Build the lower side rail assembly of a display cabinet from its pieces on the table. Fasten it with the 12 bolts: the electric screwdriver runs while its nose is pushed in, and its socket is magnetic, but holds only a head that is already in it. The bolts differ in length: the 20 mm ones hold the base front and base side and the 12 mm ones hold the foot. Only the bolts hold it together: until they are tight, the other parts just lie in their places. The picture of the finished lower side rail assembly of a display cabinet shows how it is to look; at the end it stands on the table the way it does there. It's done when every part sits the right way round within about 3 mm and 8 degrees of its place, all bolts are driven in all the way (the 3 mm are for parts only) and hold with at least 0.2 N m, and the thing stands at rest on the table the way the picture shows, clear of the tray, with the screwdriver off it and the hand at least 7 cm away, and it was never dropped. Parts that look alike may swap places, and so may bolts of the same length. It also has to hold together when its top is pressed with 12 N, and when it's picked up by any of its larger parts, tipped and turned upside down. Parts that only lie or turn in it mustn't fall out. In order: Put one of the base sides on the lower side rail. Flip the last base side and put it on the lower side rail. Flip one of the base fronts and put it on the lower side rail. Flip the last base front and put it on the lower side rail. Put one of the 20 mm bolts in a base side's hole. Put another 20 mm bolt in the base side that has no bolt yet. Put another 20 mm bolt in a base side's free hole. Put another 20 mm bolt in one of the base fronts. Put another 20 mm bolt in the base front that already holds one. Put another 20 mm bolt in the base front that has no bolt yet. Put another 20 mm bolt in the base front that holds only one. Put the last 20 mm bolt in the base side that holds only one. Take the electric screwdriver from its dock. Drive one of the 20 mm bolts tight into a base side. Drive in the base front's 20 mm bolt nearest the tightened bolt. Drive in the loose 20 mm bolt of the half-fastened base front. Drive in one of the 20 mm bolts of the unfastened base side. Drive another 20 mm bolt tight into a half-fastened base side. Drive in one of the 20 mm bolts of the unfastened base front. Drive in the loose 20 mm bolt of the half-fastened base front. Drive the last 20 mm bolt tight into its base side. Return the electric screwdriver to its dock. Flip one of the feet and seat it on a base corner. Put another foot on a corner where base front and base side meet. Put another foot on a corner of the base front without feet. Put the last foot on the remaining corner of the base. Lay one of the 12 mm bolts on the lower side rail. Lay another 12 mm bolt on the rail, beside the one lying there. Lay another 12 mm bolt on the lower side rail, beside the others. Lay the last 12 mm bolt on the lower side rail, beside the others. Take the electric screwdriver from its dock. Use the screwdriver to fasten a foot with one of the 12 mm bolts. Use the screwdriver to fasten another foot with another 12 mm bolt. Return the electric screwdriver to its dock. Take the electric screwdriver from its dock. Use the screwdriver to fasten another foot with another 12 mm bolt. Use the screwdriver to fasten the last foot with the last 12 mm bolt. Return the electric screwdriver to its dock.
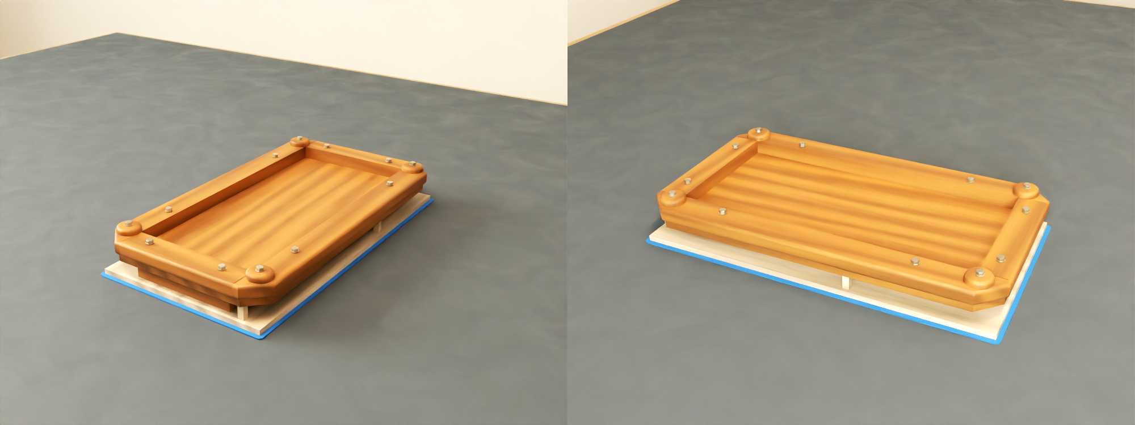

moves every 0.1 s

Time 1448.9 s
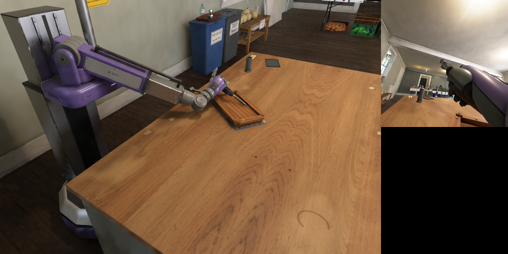C535 R540644574536535586556418510000t563596580i522534571m505532574r489532574l472543576e486640526

R508498504499506500500
R508498502499506499500
R508498497500505499500
R507498494500504499500
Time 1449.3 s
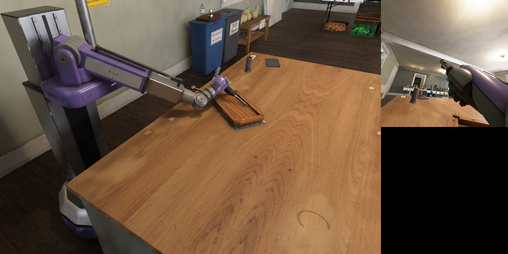C535 R544644574542535584556418506000t563596580i522534571m505532574r489532574l472543576e487640529

R506498492499503500500
R506498491499503500500
R507498490499503500500
R507499490499503499500
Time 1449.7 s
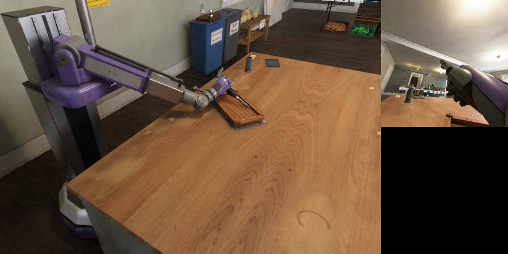C535 R547644571545535582557418504000t563596580i522534571m505532574r489532574l472543576e488640527

R507499491
R506498491499502500500
R506497491499503500500
R506498490499503500500
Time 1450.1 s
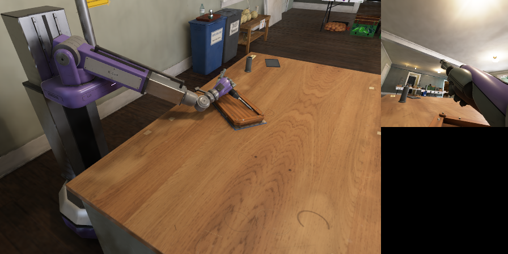C535 R550644567549535580557418502000t563596580i522534571m505532574r489532574l472543576e490640525

R507498491499503500500
R507498491
R507498491499502500500
R507499490499503500500
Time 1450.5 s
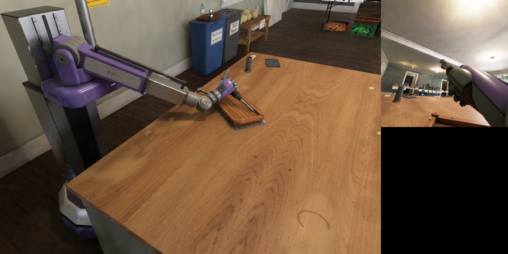C535 R554644563550535579557418500000t563596580i522534571m505532574r489532574l472543576e492640523

R506498491499503499500
R506498491499503499500
R506498491
R506498490499502500500
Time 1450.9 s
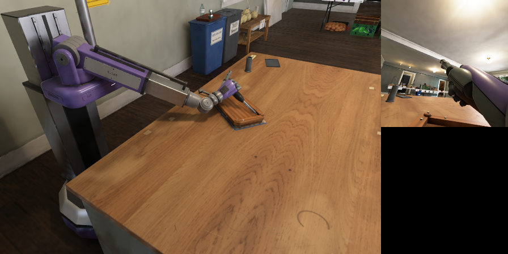C535 R557644559554535577557418498000t563596580i522534571m505532574r489532574l472543576e494641521

R507498490499502500500
R507498492499503500500
R506498494499503500500
R505498497499503500500
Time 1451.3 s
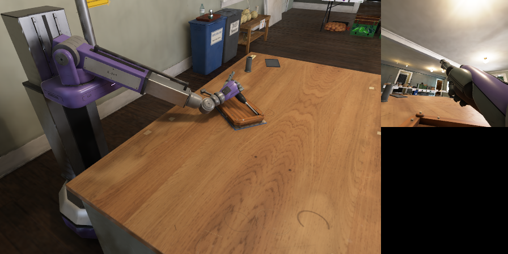C535 R560644556557536574557418496000t563596580i522533571m505532574r489532574l472543576e495641520

R505498498
R503498500499502499500
hold
hold
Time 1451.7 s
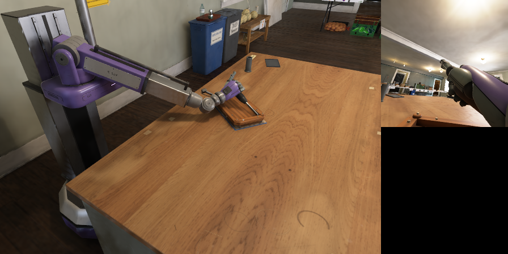C535 R562644556559535573556418494000t563596580i522533571m505532574r489532574l472543576e496641521

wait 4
R500499499
R499500499497497503500
R497503499492494508500
R495505499489491512500
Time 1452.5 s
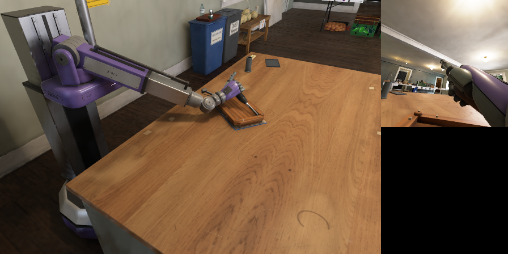C535 R561645556556539573559419497000t563596580i522534571m505532574r489532574l472543576e496639519

R494505499487490514500
R494505498487490514500
R494504498487490514500
R494503498487490514500
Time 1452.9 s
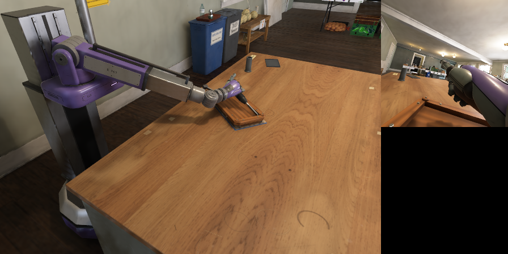C535 R558649556536562570573435520000t563596580i522534571m505532574r489532574l472543576e499629515

R494503497488490514500
R493503496488491513500
R493503496487491513500
R493502496487490514500
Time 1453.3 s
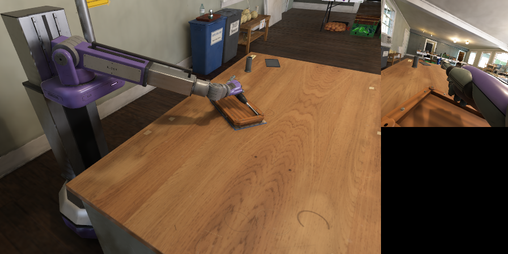C535 R555651555515577562580454539000t563596580i522533571m505532574r489532574l472543576e504621514

R493502496487490514500
R493501495488491514500
R493501495488491513500
R493500495488490513500
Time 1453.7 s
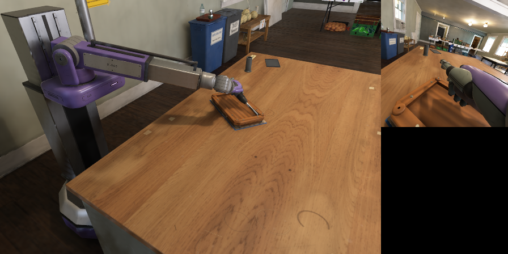C535 R552653553493587548581477554000t563596580i522533571m505532574r489532574l472543576e511612514

R493500495488490514500
R494499494488491514500
R494498494487491514500
R494498494488490514500
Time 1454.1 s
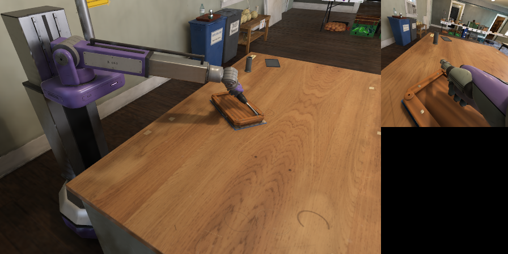C535 R549654551473590533576499565000t563596580i522533571m505532574r489532574l472543576e519606516

R494497494488490514500
R495497495491493510500
R498497497495496505500
hold
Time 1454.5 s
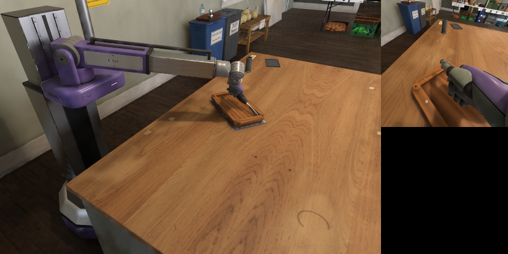C535 R546654548456588517568520571000t563596580i522533571m505532574r489532574l472543576e527602519

R500498500
hold
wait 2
R500497499
R500496499
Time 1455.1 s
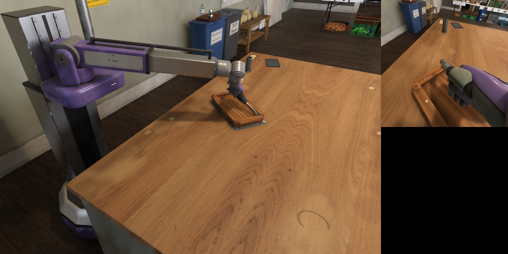C535 R546654548455588516567521571000t563596580i522533571m505532574r489532574l472543576e527602519

R499495498
hold
R500496498
R500496498
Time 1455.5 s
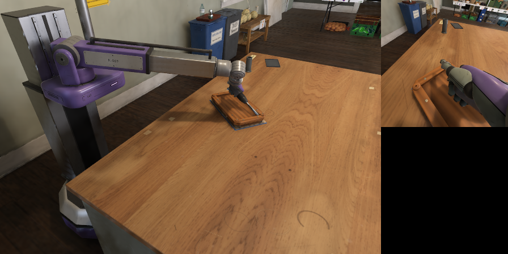C535 R546653548455588516567521571000t563596580i522533571m505532574r489532574l472543576e527602519

R499495499
R499496499
hold
R500498499
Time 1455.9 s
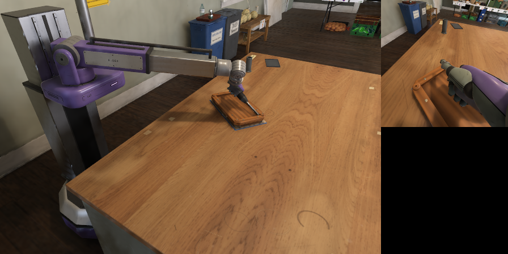C535 R546652547455588517567521572000t563596579i522533571m505532574r489532574l472543576e527601518

hold
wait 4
R498498501
R496497503
R494494504
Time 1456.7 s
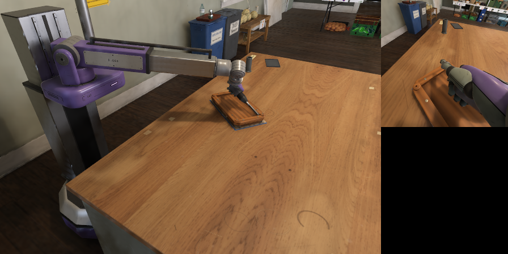C535 R546652548455588517567521572000t563596580i522533571m505532574r489532574l472543576e527601519

R493492504
R490489504
R488488504
R491489503
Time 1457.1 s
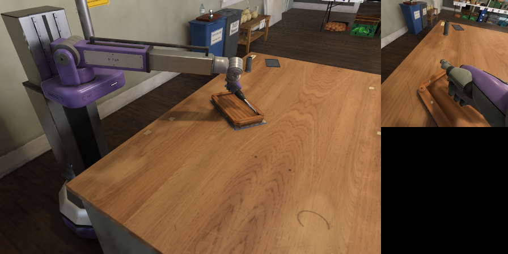C535 R542649549455588516567521572000t563596580i522533571m505532574r489532574l472543576e523598520

hold
R499497500
hold
hold
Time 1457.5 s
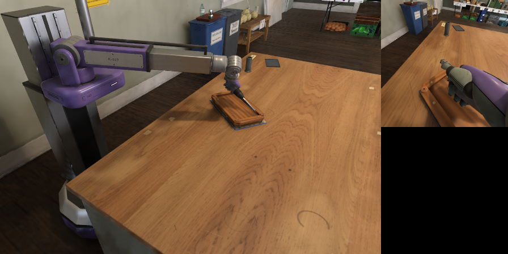C535 R541648550455588516566521572000t563596580i522533571m505532574r489532574l472543576e523597521

hold
hold
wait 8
R499498500500501498500
hold
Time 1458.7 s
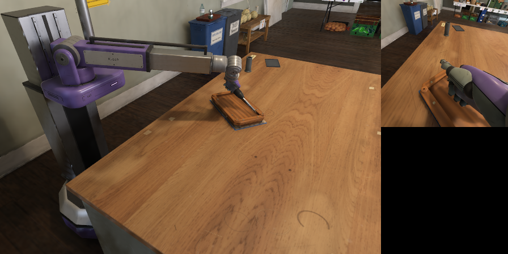C535 R542648550455588517567520572000t563596580i522533571m505532574r489532574l472543576e522598521

hold
hold
hold
hold
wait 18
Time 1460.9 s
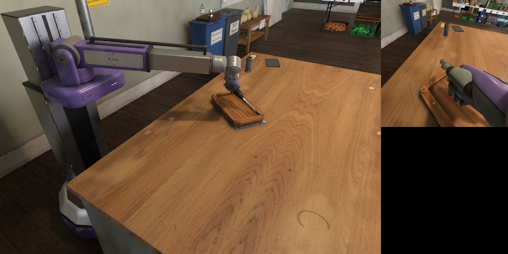C535 R542648550456588517567520571000t563596580i522533571m505532574r489532574l472543576e522598520

hold
hold
hold
hold
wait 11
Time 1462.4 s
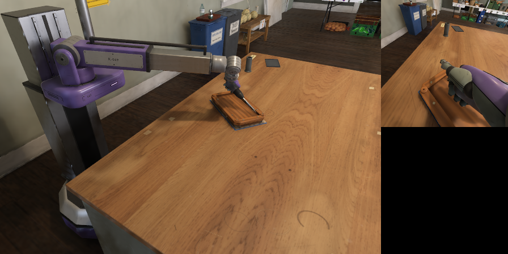C535 R542648550456588517567520571000t563596580i522533571m505532574r489532574l472543576e522598520

hold
hold
hold
hold
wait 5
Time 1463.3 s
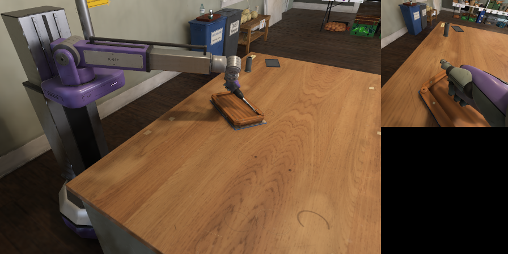C535 R542648550456588517567520571000t563596580i522533571m505532574r489532574l472543576e522598520

hold
hold
hold
hold
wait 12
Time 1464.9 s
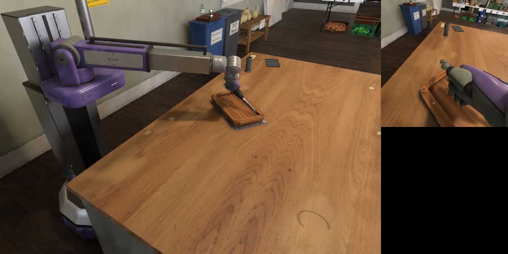C535 R542648550456588517567520571000t563596580i522533571m505532574r489532574l472543576e522598520

hold
hold
hold
hold
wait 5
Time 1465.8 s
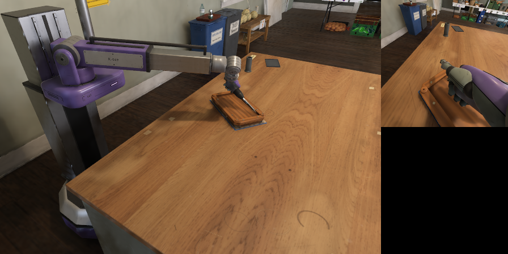C535 R542648550456588517567520571000t563596580i522533571m505532574r489532574l472543576e522598520

hold
hold
hold
hold
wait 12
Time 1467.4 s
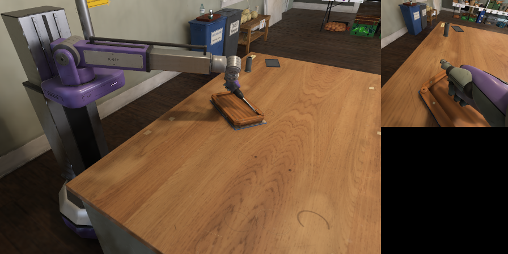C535 R542648550456588517567520571000t563596580i522533571m505532574r489532574l472543576e522598520

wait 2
R497491504501501499500
R495482511505504498500
R492473521510509497500
R489469530516514496500
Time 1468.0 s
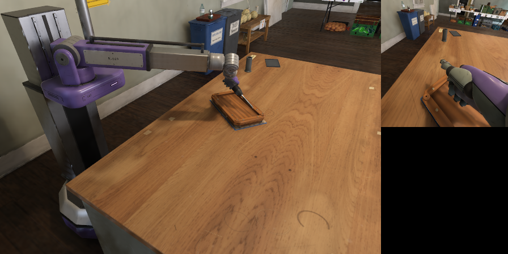C535 R540642555458587526572514568000t563596580i522533571m505532574r489532574l472543576e518595521

R487466535521518497500
R488464536524519498500
R489463532526520500500
R489463527527521502500
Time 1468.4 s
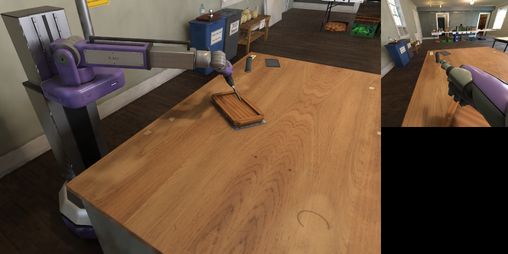C535 R536628570471573562587493549000t563596580i522533571m505532574r489532574l472543576e503594525

R490464520528521504500
R492465514528520506500
R493467507528519507500
R494469502528518508500
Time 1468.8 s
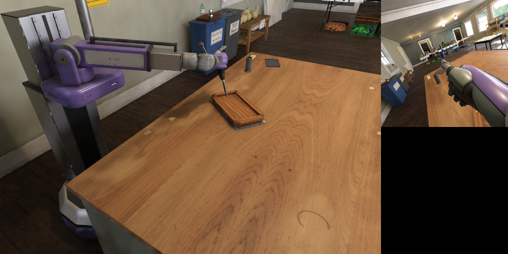C535 R534613578489541590598488518000t563596580i522533571m505532574r489532574l472543576e488596527

R495474498527517509500
R495480495525515510500
R496489494519511508500
R497500495510507505500
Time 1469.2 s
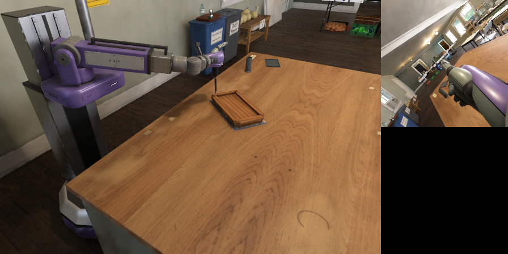C535 R533603576505507600600499495000t563596580i522533571m505532574r489532574l472543576e478600528

R498505497504503502500
hold
hold
hold
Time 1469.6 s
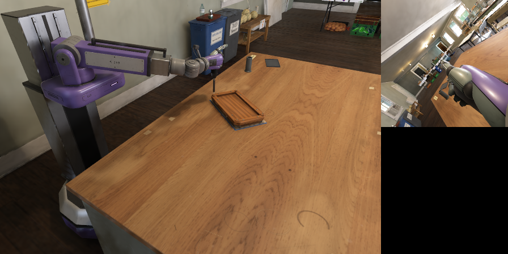C535 R533605576508503600600501492000t563596580i522533571m505532574r489532574l472543576e476603529

hold
R499499500499500501500
hold
hold
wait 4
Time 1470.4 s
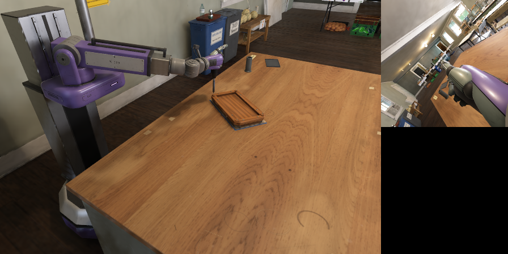C535 R533605576508503600600502492000t563596580i522533571m505532574r489532574l472543576e476603529

hold
hold
hold
hold
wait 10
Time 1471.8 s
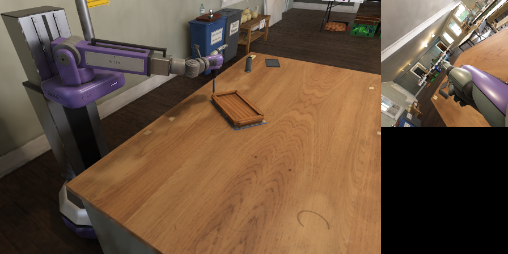C535 R533605576508503600600502492000t563596580i522533571m505532574r489532574l472543576e476603529

hold
hold
hold
hold
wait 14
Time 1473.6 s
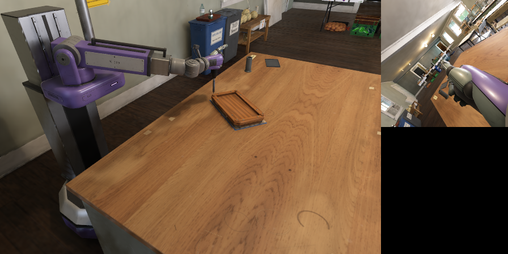C535 R533605576508503600600502492000t563596580i522533571m505532574r489532574l472543576e476603529

hold
hold
hold
hold
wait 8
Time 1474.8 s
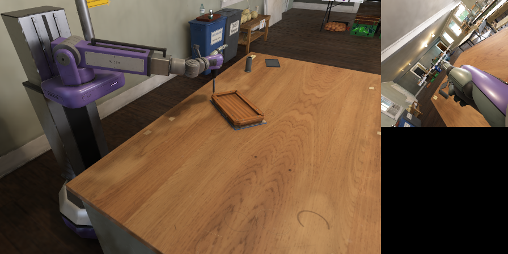C535 R533605576508503600600502492000t563596580i522533571m505532574r489532574l472543576e476603529

hold
hold
R501500500
hold
R500501500
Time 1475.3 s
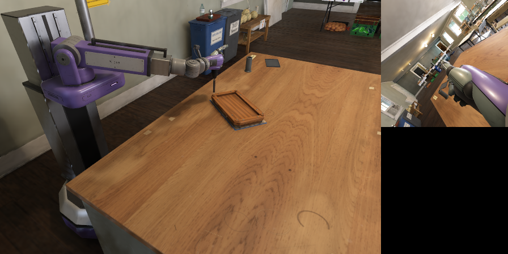C535 R534606576508503600600502492000t563596580i522533571m505532574r489532574l472543576e477603529

hold
R499500500
hold
R499500500
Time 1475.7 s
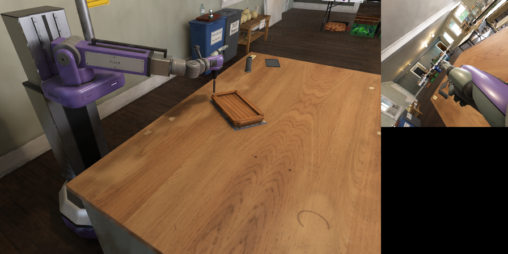C535 R534606576508503600600502492000t563596580i522533571m505532574r489532574l472543576e477603529

hold
R499500499
hold
hold
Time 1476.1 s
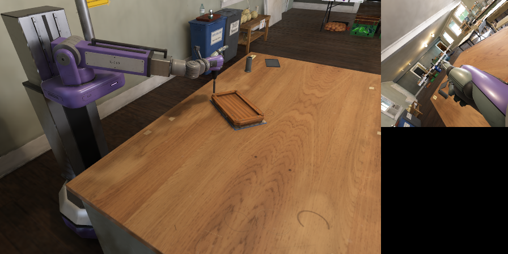C535 R534607576508503600600502492000t563596580i522533571m505532574r489532574l472543576e477604529

R499499500
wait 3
R499499499
hold
R499498499
R499496499
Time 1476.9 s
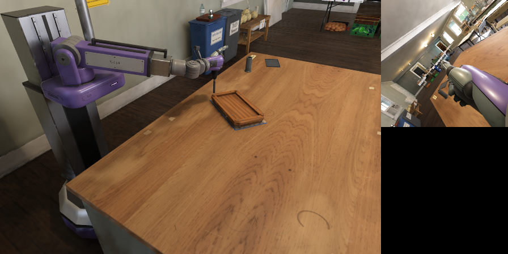C535 R534607576508504600600502492000t563596580i522533571m505532574r489532574l472543576e477604529

R499495499
R498494500
R498495500
hold
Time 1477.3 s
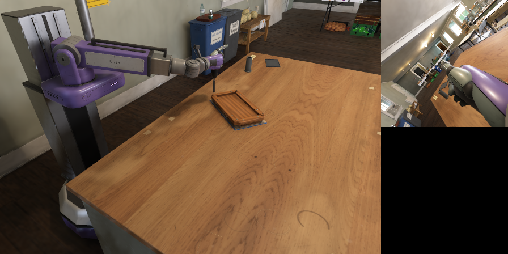C535 R533605576508503600600502492000t563596580i522533571m505532574r489532574l472543576e477603529

hold
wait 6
R499499500
R499500500
R499501500
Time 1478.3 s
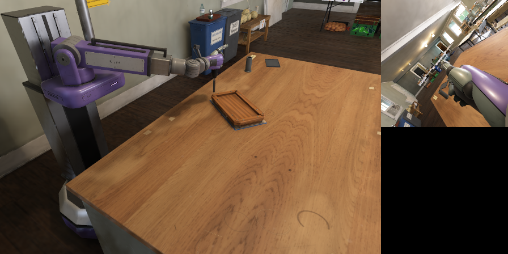C535 R534605576508503600600502492000t563596580i522533571m505532574r489532574l472543576e477603529

R499501499
hold
R499500499
hold
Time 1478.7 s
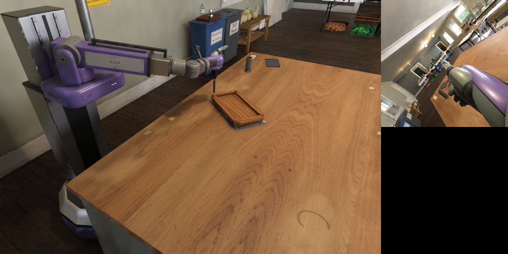C535 R534606576508503600600502492000t563596580i522533571m505532574r489532574l472543576e477603529

R499500500
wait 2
R499499499
R499500499
hold
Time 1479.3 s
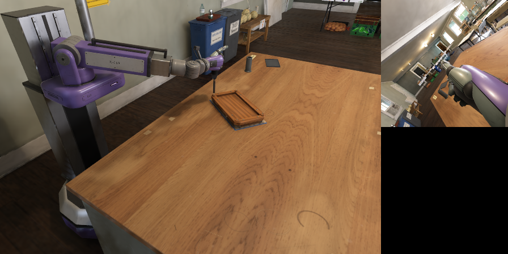C535 R534607576508504600600502492000t563596580i522533571m505532573r489532574l472543576e477604529

hold
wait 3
R499499499
R499497499
R499496499
